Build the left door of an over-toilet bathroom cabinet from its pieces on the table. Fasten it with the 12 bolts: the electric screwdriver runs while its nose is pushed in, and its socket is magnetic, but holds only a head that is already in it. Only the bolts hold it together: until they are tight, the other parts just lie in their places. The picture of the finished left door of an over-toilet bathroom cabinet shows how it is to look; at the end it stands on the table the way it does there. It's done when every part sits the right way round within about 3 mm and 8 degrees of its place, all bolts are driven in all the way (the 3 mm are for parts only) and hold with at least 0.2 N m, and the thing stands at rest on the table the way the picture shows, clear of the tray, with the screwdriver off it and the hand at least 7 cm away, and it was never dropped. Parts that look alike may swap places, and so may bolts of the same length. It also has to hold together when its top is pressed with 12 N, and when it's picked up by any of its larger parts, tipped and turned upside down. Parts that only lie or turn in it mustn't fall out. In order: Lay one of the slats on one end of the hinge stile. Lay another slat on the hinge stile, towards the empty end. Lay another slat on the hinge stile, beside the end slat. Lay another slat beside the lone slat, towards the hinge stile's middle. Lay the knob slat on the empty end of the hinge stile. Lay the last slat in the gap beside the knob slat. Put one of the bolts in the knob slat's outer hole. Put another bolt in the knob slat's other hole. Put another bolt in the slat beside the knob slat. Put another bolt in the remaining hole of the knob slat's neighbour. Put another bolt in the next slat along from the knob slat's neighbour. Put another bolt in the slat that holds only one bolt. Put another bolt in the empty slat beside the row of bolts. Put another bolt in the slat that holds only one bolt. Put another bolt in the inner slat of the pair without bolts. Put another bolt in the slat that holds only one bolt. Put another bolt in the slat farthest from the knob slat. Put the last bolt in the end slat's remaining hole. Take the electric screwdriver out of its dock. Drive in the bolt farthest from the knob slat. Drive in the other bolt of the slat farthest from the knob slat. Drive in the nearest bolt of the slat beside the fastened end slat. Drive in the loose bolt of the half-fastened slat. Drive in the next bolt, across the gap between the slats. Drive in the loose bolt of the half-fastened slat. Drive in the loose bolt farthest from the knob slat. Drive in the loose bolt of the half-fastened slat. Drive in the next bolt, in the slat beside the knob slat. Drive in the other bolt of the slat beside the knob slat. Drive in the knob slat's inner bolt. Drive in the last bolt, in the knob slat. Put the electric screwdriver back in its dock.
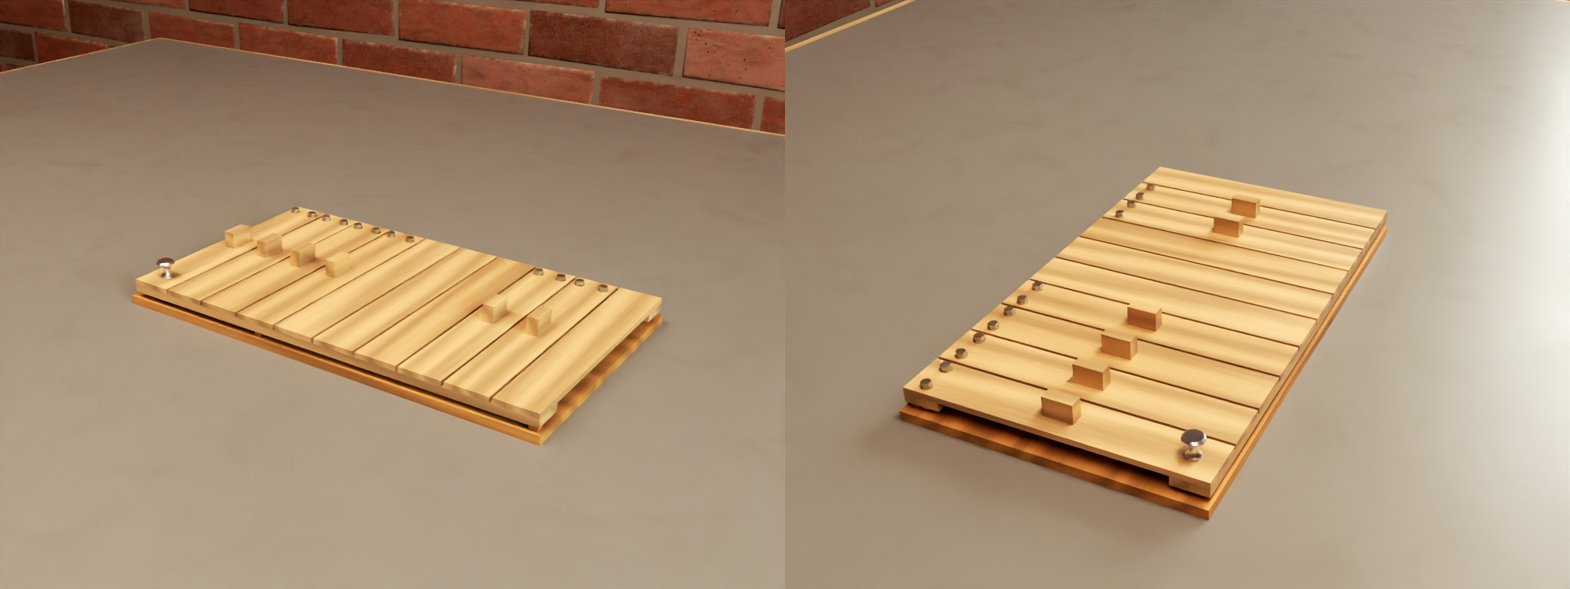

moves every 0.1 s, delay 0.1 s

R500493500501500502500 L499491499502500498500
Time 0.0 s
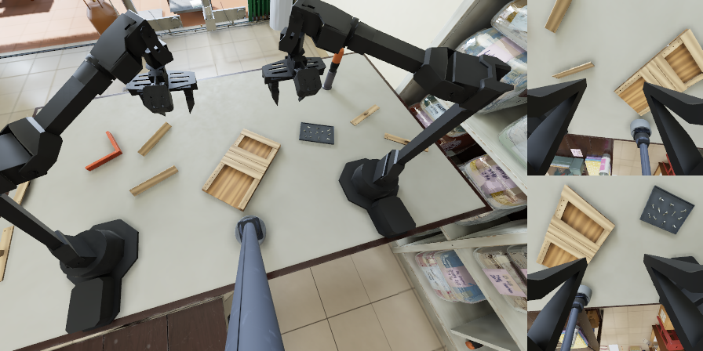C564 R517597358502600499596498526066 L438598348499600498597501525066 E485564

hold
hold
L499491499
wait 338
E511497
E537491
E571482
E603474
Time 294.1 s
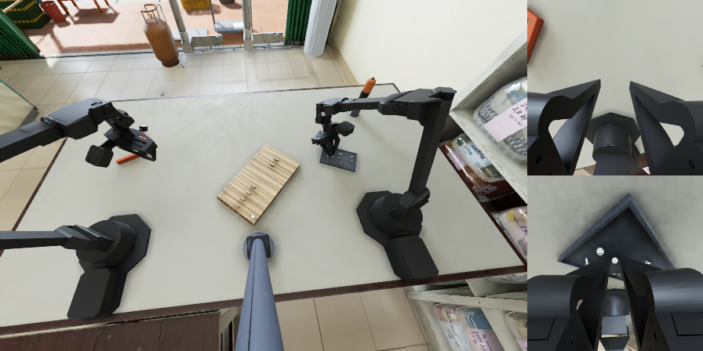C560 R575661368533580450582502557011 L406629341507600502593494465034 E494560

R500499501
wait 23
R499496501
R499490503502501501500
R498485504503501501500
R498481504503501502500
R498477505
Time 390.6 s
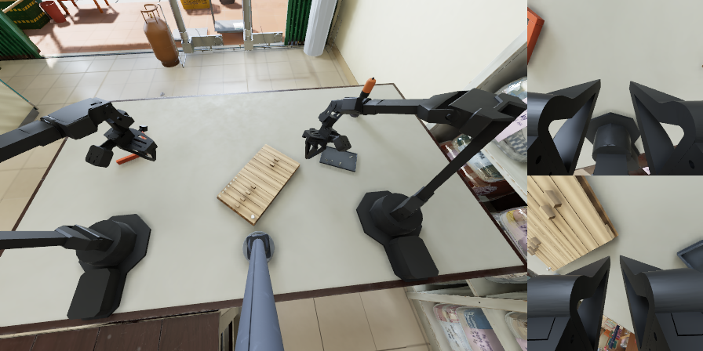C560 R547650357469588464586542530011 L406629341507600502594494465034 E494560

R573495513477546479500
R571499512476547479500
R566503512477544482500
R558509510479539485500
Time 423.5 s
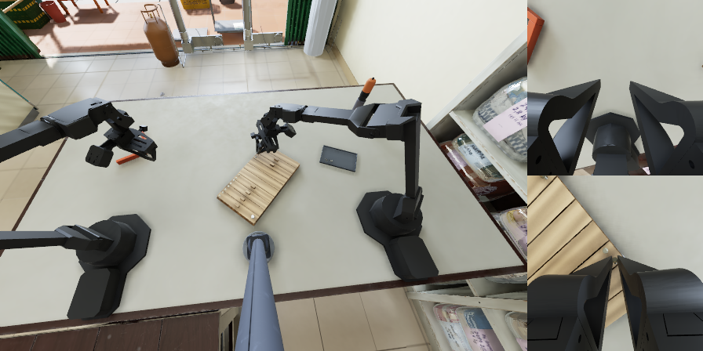C560 R495656368470595491467499594006 L406629341507600502594494465034 E494560

R498497502
R498496502
R498496502
R498496501
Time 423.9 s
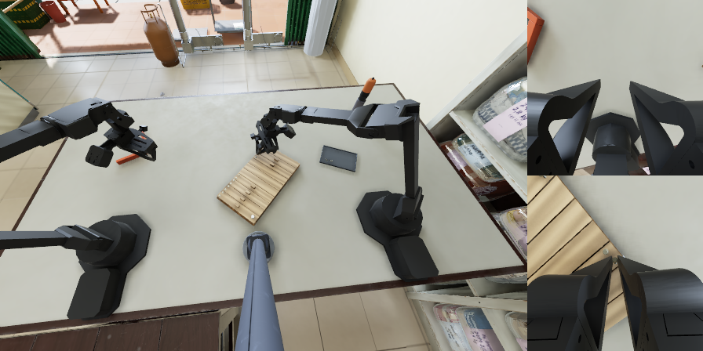C560 R495657368470595490467499594006 L406629341507600502594494465034 E494560

hold
R498496501500500503500
R498490503500500508500
R498484505499500514500
R498483505498500520500
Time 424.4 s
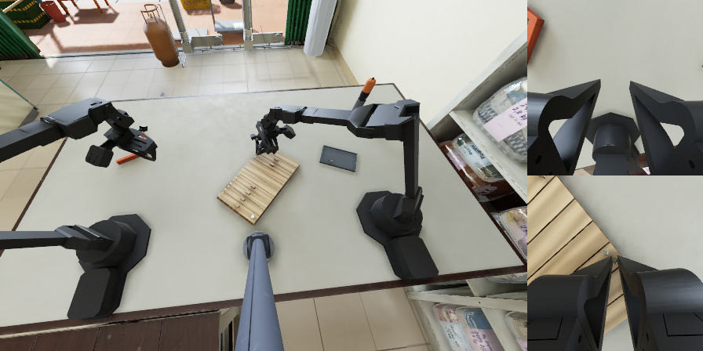C560 R495657368468594489467499594006 L406629341507600502594494465034 E494560

R499483506496501523500
R498483505496502523500
R498482505495502523500
R498482506496502521500
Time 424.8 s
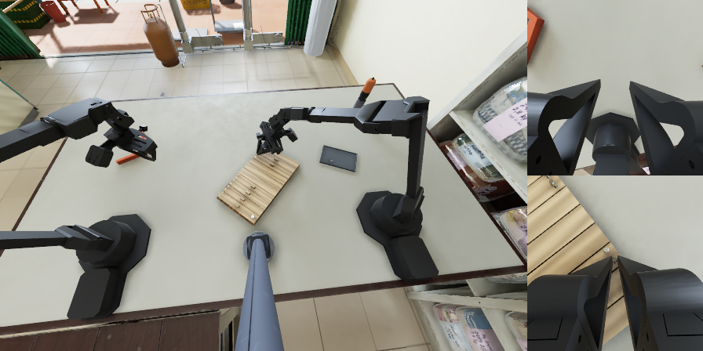C560 R495658368451586484465498594006 L406629341507600502594494465034 E494560

R498481506497502518500
R498482506499503513500
hold
hold
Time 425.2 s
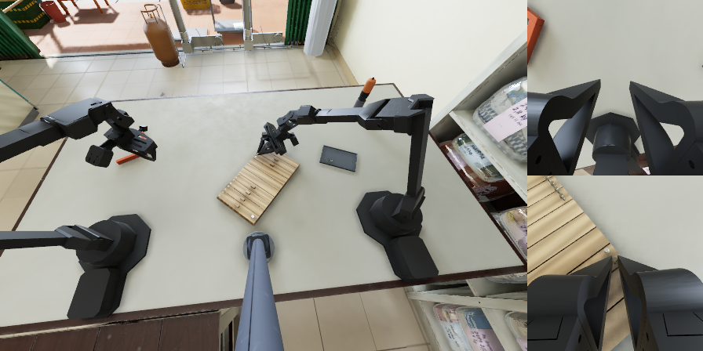C560 R495658368438575480466497594006 L406629341507600502594494465034 E494560

hold
hold
hold
hold
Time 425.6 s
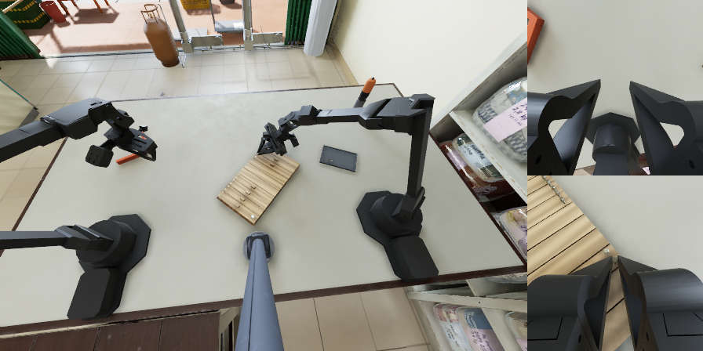C560 R495658368436574480467498595006 L406629341507600502594494465034 E494560

hold
hold
hold
hold
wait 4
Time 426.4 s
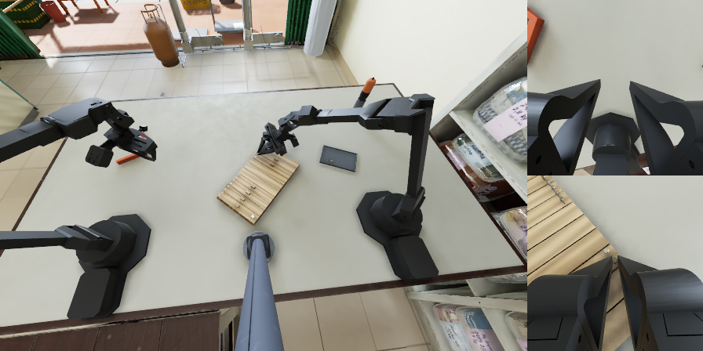C560 R495658368436574480468498595006 L406629341507600502594494465034 E494560

hold
hold
hold
hold
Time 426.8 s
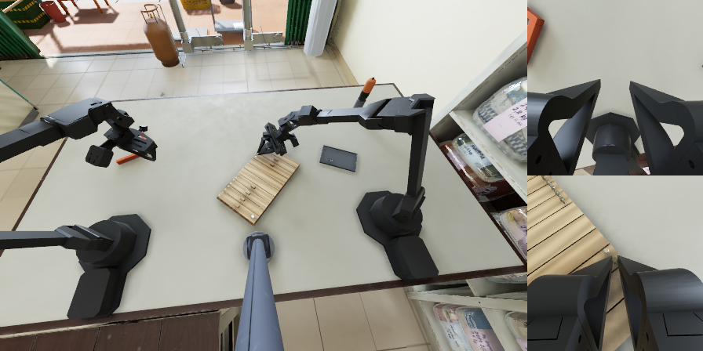C560 R495658368436574480468498595006 L406629341507600502594494465034 E494560

hold
hold
hold
hold
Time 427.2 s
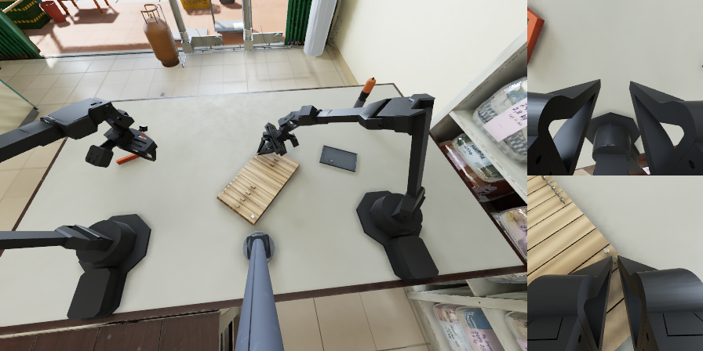C560 R495658368436574480468498595006 L406629341507600502594494465034 E494560

hold
hold
hold
R498482506503500503515
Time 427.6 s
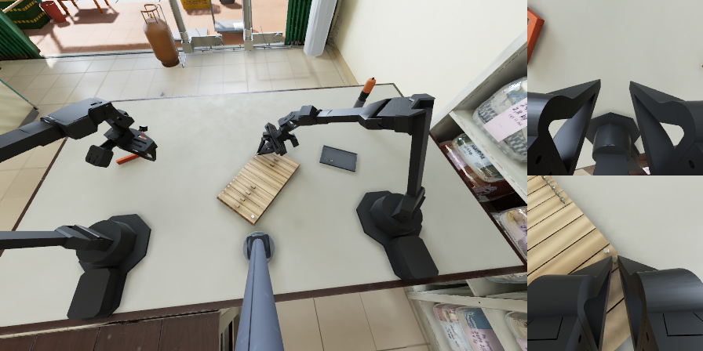C560 R495658368436574480468498595006 L406629341507600502594494465034 E494560

R498482506503500503512
hold
hold
hold
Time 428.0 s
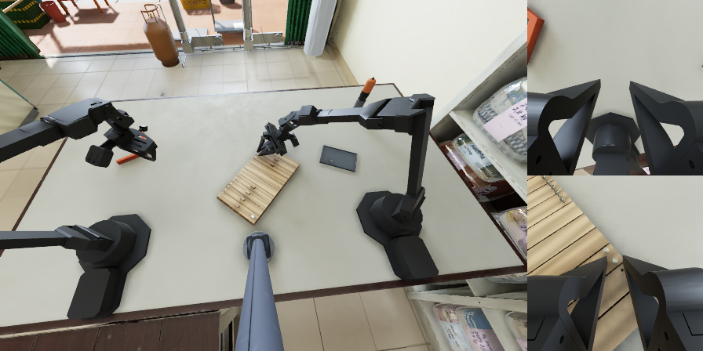C560 R495658368436574480468498595018 L406629341507600502594494465034 E494560

R496479506503501504500
R495475507
R494470508
R494467508
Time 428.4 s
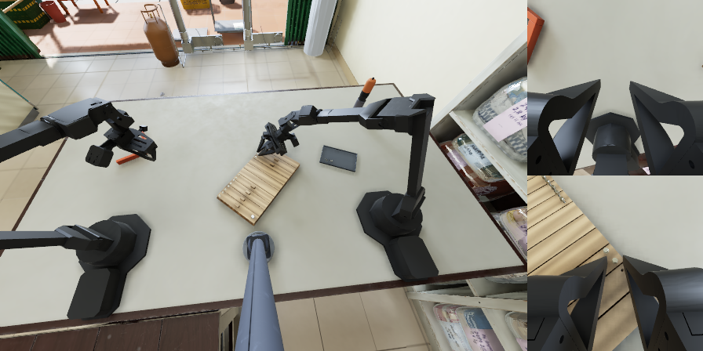C560 R495657368436574480468498595018 L406629341507600502594494465034 E494560

R495462507
R496460507503501504493
R504462503508496502500
R514469499516490499500
